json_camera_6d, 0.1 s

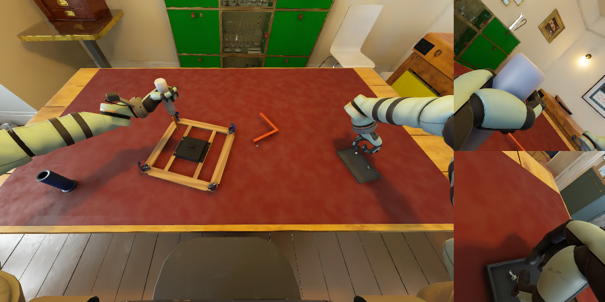R 542 -2 616, 5 58 81, 78 48 -40, 2, tips 15 29 91, 15 50 91, 5 37 62. L -145 -167 465, 97 16 -18, -23 84 -49, 0, tips 31 -55 86, 16 -29 61, 5 -28 60. Base. Head 0 46. Camera 540, 0 -55 -84
{"right": {"position": [0.542, -0.002, 0.616], "rotation": [0.620, -0.656, 0.431, 0.783, 0.479, -0.397], "gripper": 0.002, "thumb": [0.015, 0.029, 0.091], "index": [0.015, 0.050, 0.091], "middle": [0.005, 0.037, 0.062]}, "left": {"position": [-0.145, -0.167, 0.465], "rotation": [-0.073, -0.515, -0.854, -0.233, 0.842, -0.487], "gripper": 0.000, "thumb": [0.031, -0.055, 0.086], "index": [0.016, -0.029, 0.061], "middle": [0.005, -0.028, 0.060]}, "base": [0.000, 0.000, 0.000], "head": [-0.002, 0.802]}

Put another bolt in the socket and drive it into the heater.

{"right": {"position": [0.542, 0.000, 0.618], "rotation": [0.620, -0.656, 0.431, 0.783, 0.479, -0.397], "gripper": 0.002, "thumb": [0.015, 0.030, 0.090], "index": [0.015, 0.050, 0.091], "middle": [0.005, 0.037, 0.062]}, "left": {"position": [-0.145, -0.167, 0.464], "rotation": [-0.068, -0.514, -0.855, -0.233, 0.842, -0.487], "gripper": 0.000, "thumb": [0.029, -0.060, 0.082], "index": [0.017, -0.037, 0.045], "middle": [0.005, -0.038, 0.047]}, "base": [0.000, 0.000, 0.000], "head": [-0.004, 0.802]}
